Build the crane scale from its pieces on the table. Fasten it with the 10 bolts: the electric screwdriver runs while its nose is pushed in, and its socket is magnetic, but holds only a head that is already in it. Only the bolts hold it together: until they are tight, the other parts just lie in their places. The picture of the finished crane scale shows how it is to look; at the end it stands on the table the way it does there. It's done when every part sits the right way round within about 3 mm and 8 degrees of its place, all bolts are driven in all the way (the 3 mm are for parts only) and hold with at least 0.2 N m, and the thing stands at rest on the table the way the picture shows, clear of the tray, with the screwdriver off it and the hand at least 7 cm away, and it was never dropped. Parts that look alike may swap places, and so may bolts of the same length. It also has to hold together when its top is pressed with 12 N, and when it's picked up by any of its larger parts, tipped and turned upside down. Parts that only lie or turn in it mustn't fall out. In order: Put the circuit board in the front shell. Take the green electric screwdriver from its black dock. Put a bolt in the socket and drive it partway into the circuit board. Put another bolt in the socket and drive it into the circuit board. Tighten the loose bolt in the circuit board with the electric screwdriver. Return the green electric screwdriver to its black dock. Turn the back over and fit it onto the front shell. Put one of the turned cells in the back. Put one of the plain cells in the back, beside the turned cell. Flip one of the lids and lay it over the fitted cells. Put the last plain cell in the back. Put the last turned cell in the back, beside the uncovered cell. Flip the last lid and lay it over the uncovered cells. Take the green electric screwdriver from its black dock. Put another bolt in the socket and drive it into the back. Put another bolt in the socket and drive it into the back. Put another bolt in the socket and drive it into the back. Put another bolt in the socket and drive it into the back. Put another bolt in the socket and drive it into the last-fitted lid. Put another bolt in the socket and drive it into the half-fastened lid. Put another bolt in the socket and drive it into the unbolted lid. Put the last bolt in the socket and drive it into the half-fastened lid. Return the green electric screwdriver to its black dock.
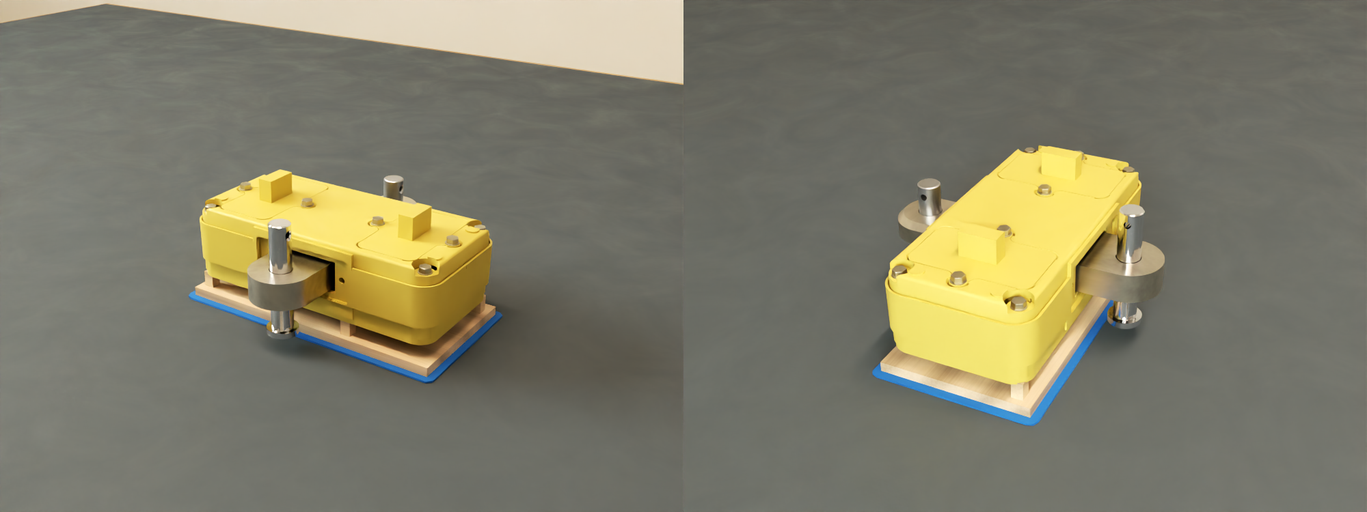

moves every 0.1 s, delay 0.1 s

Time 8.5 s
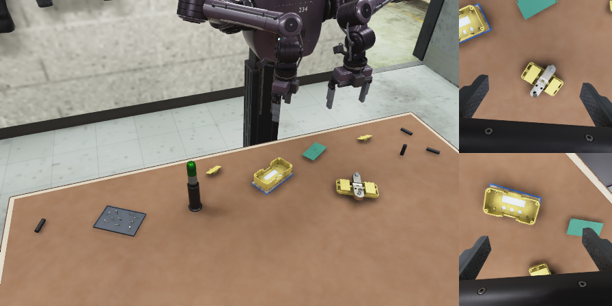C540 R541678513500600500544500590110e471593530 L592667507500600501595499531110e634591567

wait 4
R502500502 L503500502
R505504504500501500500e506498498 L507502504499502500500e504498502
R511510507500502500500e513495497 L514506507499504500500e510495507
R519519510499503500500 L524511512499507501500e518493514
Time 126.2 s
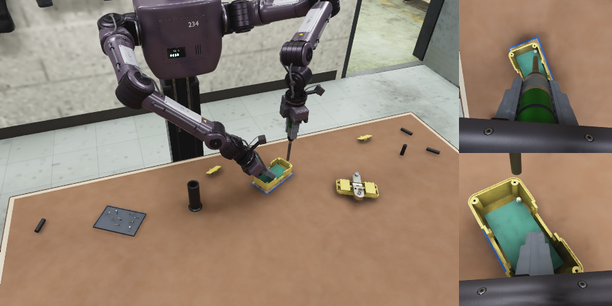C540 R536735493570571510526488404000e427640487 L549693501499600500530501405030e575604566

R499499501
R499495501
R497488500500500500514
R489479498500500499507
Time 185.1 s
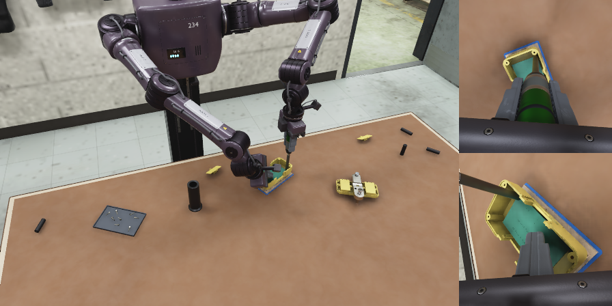C540 R534735493547571552503558419000e444650500 L549708501500600500530500405029e574608562

hold
hold
hold
L498503501
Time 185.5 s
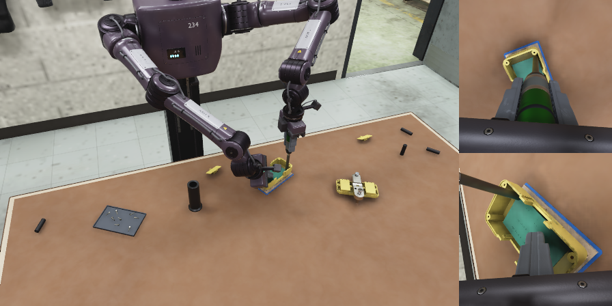C540 R534735493547571553503558419000e444650501 L549708501500600501530500405029e574608562

L498504501
L499505501
L499504501
hold
hold
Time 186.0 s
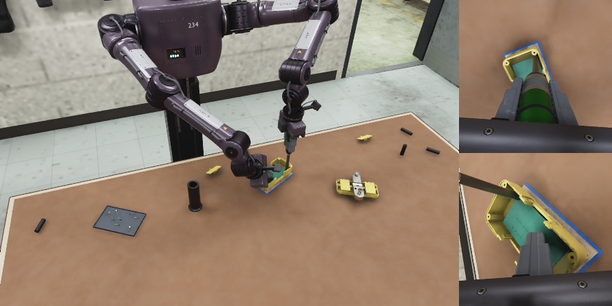C540 R534735493547571553503558419000e444650501 L549709501500600501530500405029e574608562

hold
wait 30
L498499501
L498495501
L498490501
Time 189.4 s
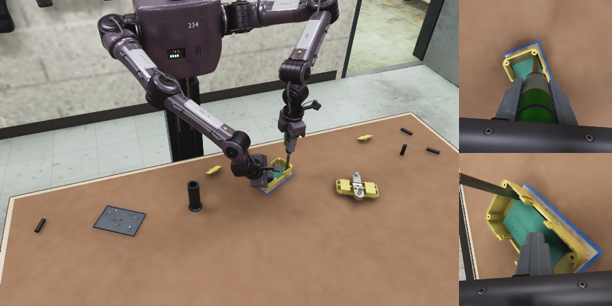C540 R534735493547571553503558419000e444650501 L549708501500600501530500405029e574608562

L498484501
L498477501
L499475502
L500477500
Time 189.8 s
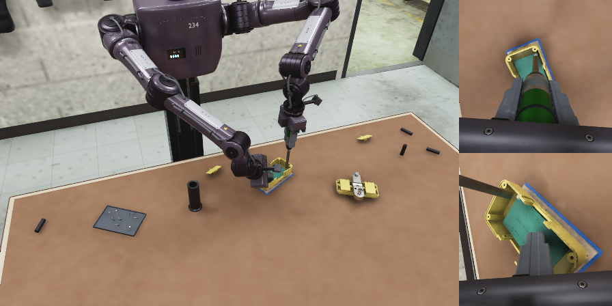C540 R534735493547571553503559419000e444650501 L549702501500600500530500405029e575606565

L499482500
L499489500
hold
R499496501
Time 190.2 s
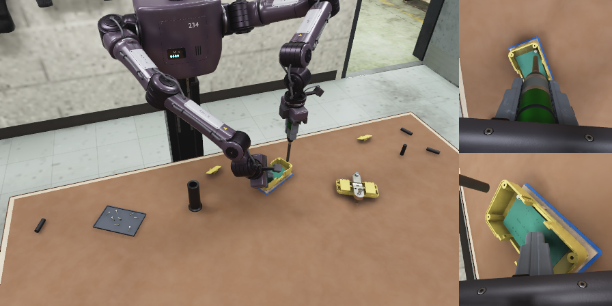C540 R534735493547571553503559419000e444650501 L549695501500600500530500405029e574604566

R498490501500500500514
R492481497500500500507
R486474492499500500509
R484475489
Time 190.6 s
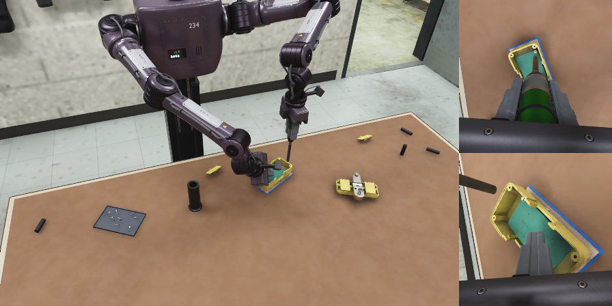C540 R533731492547571553503558419000e441647497 L549695501500600500530501405029e575604566

R486480491
R492488495
hold
hold
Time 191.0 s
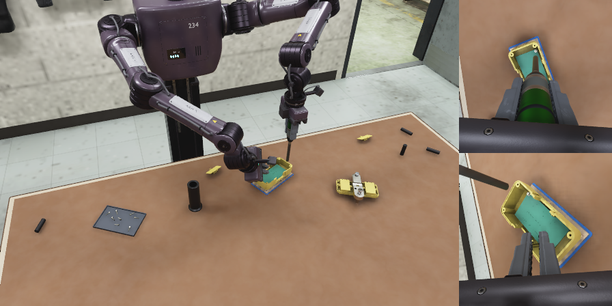C540 R528722487547571552503558418008e434642491 L549695501500600500530500405029e575604566

R498500502
hold
hold
hold
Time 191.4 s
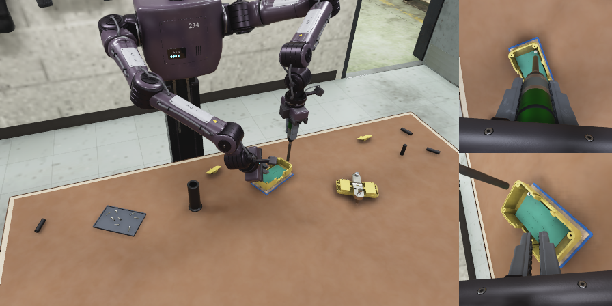C540 R529723488547571552503558419008e434643491 L549695501500600500530500405029e575604566

hold
hold
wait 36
R493497500501501500500 L499496501
R482491497501502500500 L499491501
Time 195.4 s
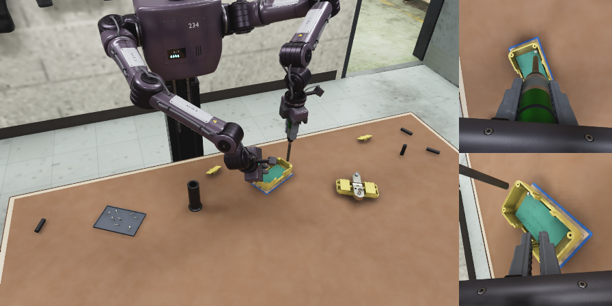C540 R528723488547571552503558419008e434643491 L549695501500600500530500405029e575604566

R470486493502507503509 L496483500
R459483489506518510500 L491474498
R454481488509527516518 L483471494e490483491
R453481487510531518500 L472475489e483477481
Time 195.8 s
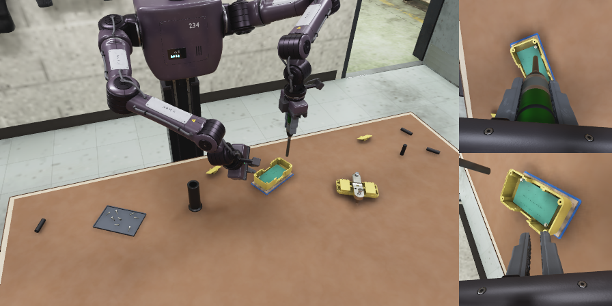C540 R515717483549573547480562424019e418642485 L547687500500600500530500405029e574602567

R454481487511531518510 L463484485e478477474
R455481487511531518500 L457492482
R456482488511532518508 L454498481
R456482488511532518500 L453499481e474495465
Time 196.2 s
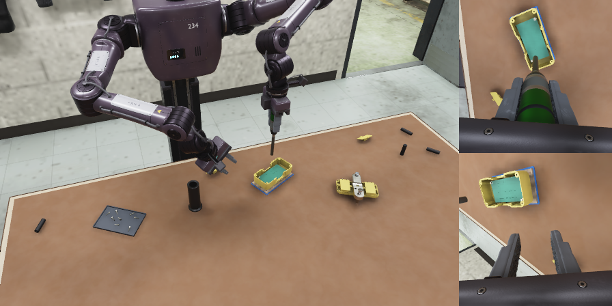C540 R495709477548580535433560455042e395642482 L530681492500600501530500405029e566593557

R455483489511532518508 L454499481
R454482489510532517500e472481503 L453499481
R453481489510533516505e470471504 L453498480
R452480488509534514500e470469506 L453497480
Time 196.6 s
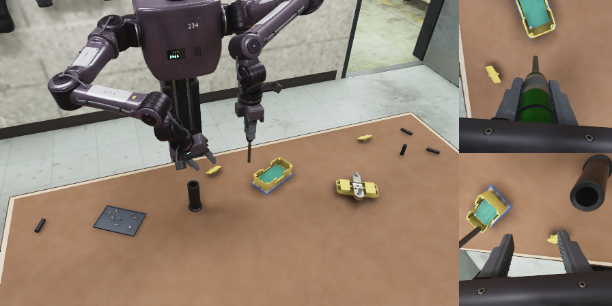C540 R475701471541587526409542504057e380638484 L510681483500600501530501405029e554591542

R453480488509534513500e470470509 L454498481
R455480488508534511500e472473511 L454498481e459501477
R456481487508535510503e473480514 L456499482e455497481
R457479486506536508500e474479516 L456496480
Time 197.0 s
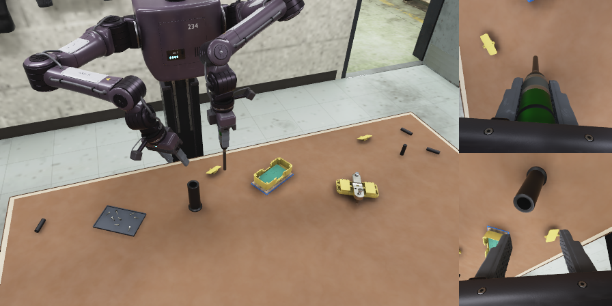C540 R454693465536592517419522555060e365625488 L490681474500600501530501405029e538591530

R456481488505537508500e474482518 L457499482
R455481489505537507500e475483520 L459499483
R454481489505537507500e478481520 L466499487
R455481489504537507500e483477520 L477497491
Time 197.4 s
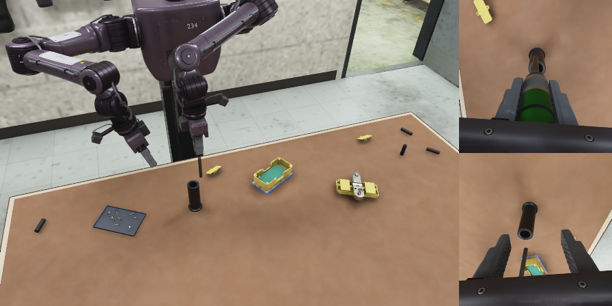C540 R434684459532595505460509591060e352617497 L471681465501600501530501405029e518592523

R457482490504536507500e488478518 L488498496
R461481491504534507500e492481514 L496498499
R465482491504531506500e496485510
R470487493503525505500e498488507
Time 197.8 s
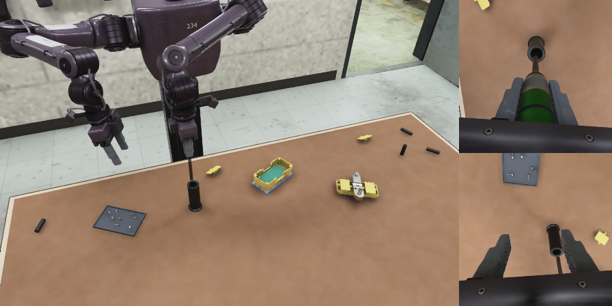C540 R415676454523597496512502599060e345608506 L465680463500600500530500405029e510593522

R477490496502518504500
R485493498501512503500
R492496500501507502500 L501499502500499500500
R497497501
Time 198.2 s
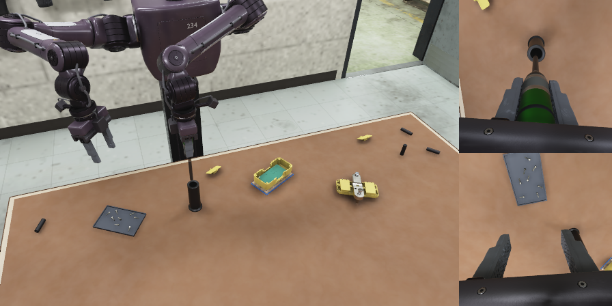C540 R406673452517598494537500593060e343605509 L465681463500600500530500405029e510593521

hold
L501499502
hold
hold
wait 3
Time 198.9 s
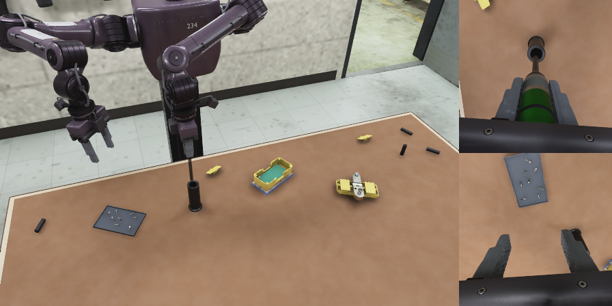C540 R406673452516599494538500593060e343605509 L465681463500600500531500405029e510593521

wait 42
L501501502
L501506501
L501513500
L500519500499501500500
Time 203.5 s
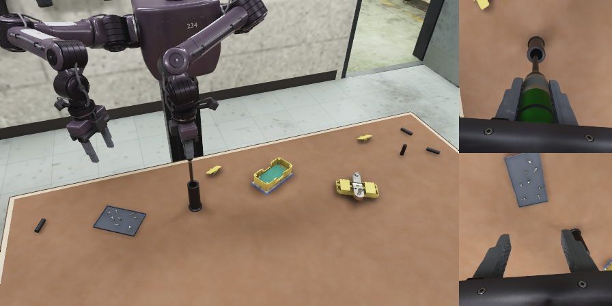C540 R406673452516599494538500593060e343605509 L465683463500600501531500405029e511594521

L500524500
L501527502
L501528502
L501528502
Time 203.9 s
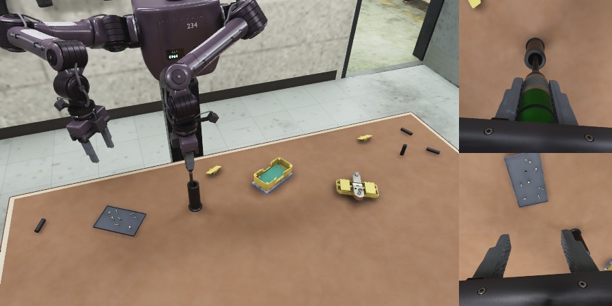C540 R406673452516599494538500593060e343605509 L465695462500600500530500405029e511600519

L501528501
L501527502e495515496
L501522503
L501515503
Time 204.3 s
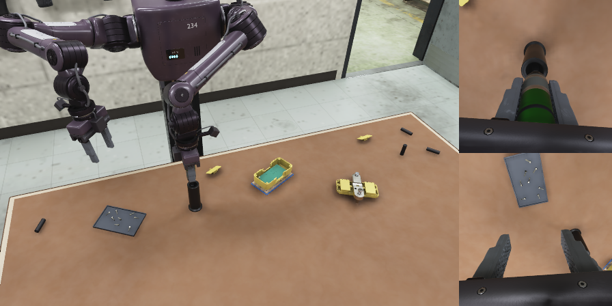C540 R406673452516599494538500593060e343605509 L466707462500600500530500405029e510607516

L501509502
L501507501
L500505501
L499502500500500501500
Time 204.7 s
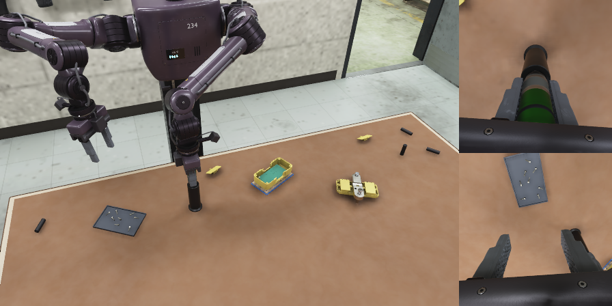C540 R406673452516599494538500593060e343605509 L466712463501600500530500405029e510610516

hold
hold
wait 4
L499501500499500501523
hold
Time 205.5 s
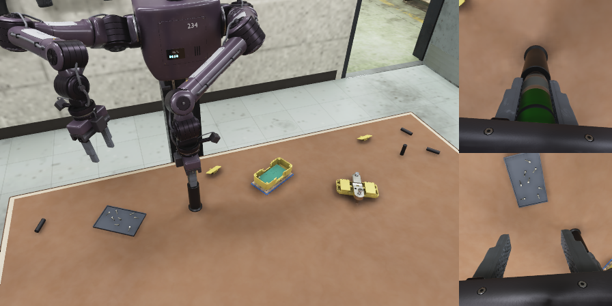C540 R406673452516599494538500593060e343605509 L466712463501600501531501405029e509611516

L498501500
hold
hold
hold
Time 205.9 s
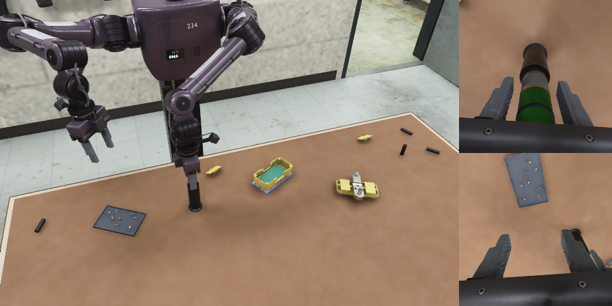C540 R405673452516599494538500593060e343605509 L465712462500600500531500405052e509611515

hold
hold
hold
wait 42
L501496502
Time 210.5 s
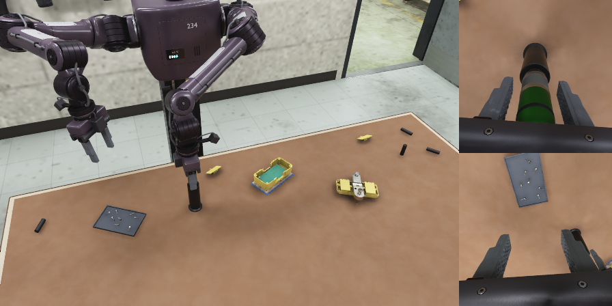C540 R406673452516599494538500593060e343605509 L465712462500600500531500405052e510611516

L501489502
L501477502
R501499502 L502467503
L501462502
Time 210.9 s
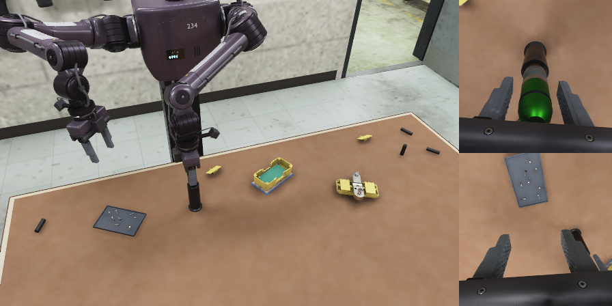C540 R406673452516599494538500593060e343605509 L465706463500600500531500405052e510608516

L501461501500500500504e496478507
L504464501500499500500
L509470501500496500509
L522488500501489500500
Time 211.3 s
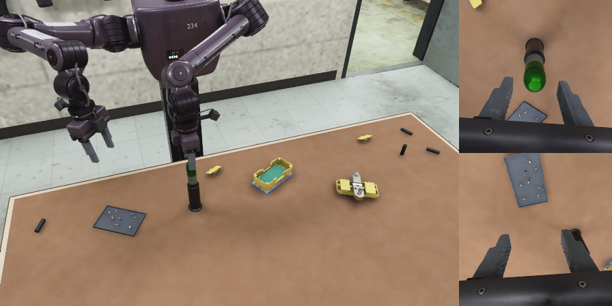C540 R406673452516599494538500593060e343605509 L466689462500600499532499405057e512598519

L538508500501482500508
L547520500500478500500
L549523500500477500508
L547522500500477500500
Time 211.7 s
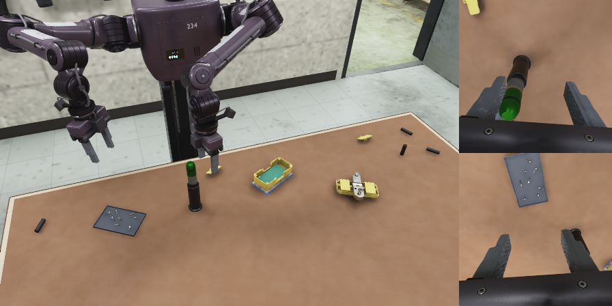C540 R406673452516599494538500593060e344605509 L483693462500600500557500418076e522600521

L545522499500477500507e523514503
L545521499500476500500
L546522500500476500508
L547522501500477500500
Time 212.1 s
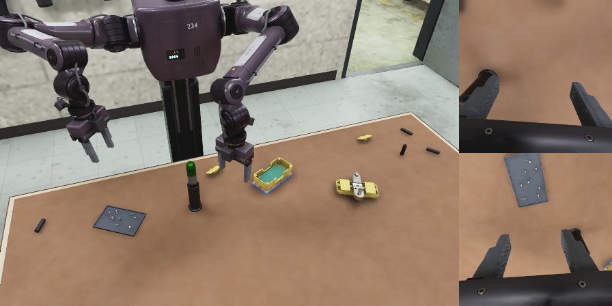C540 R406673452516598494538500593060e343605509 L503703461500600500582500443091e535606522

L547521500500477499506
L543518500500479499500
L536515501500483500500
L526511501500488500500
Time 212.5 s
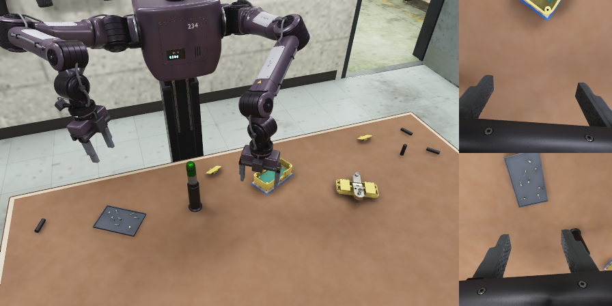C540 R406673452516599494538500593060e343605509 L522712460500600501596500473099e544613525

L518507501500492500500e502505500
L510503501499496500500
L503500501499498500504
hold
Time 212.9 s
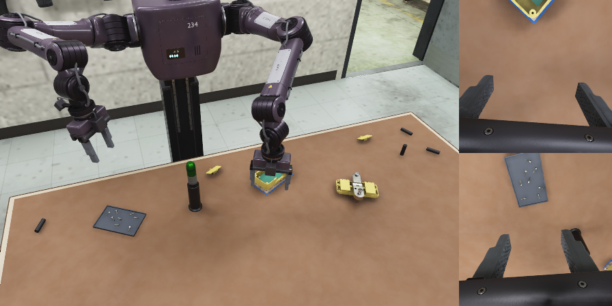C540 R406673452516599494538500593060e343605509 L529715460500600500599500484099e547616527

L500499501
hold
L501500502500501500497
hold
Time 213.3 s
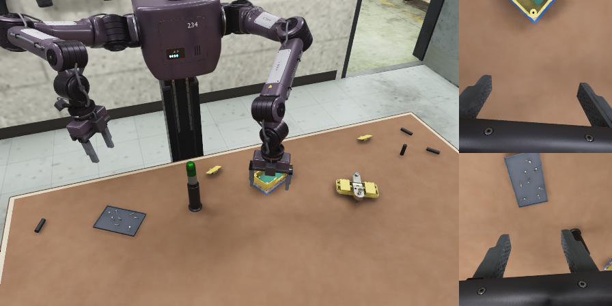C540 R406673452516599494538500593060e343605509 L528715460500600500599500484103e547616527

L500499502
hold
hold
hold
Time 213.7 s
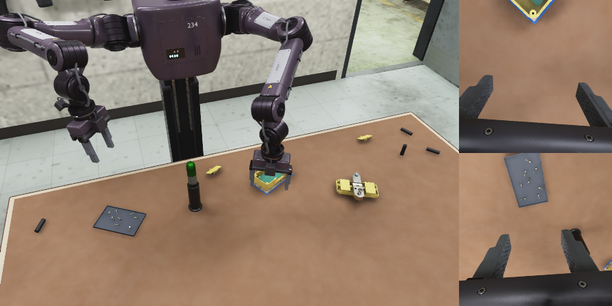C540 R406673452516599494538500593060e343605509 L528715460500600500599500483100e547616527

hold
B500503500
B501511500
B502523500
B503534501
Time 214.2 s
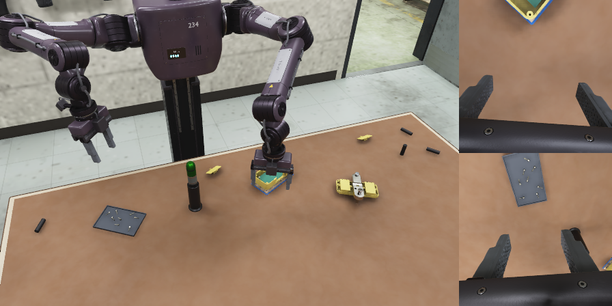C540 R408673452517598494538499593060e345605510 L530715461501600501599500483100e549616527

B504543501
B504551501
B504558501
L499499501 B505562501
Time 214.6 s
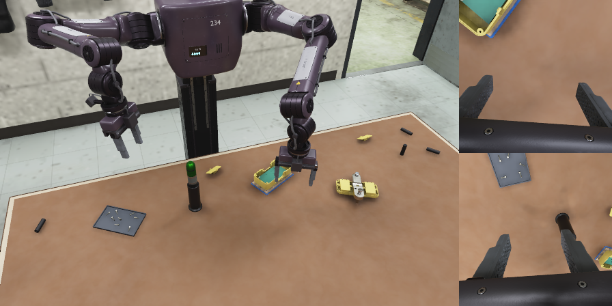C540 R429673457516599494537500593060e363604513 L552715466500600501599500484100e567616532

B506564501
B505565501
B505564501
B505560501
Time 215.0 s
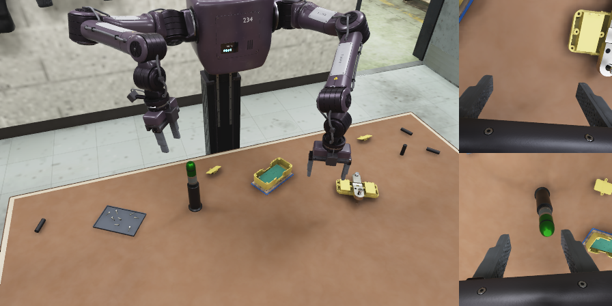C540 R457673463516599494537500593060e391605519 L580715472500600501599500484100e594616538

B504554501
B504547501
B503539501
B502529500
